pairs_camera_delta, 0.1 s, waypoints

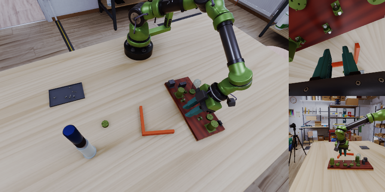R 179 60 603, -54 52 66, 11 82 -56, 26. Camera 588, 7 -56 -83

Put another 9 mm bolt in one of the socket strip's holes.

position x=-50 y=-10 z=+3 rotation rx=-0.4 ry=+8.7 rz=+6.3
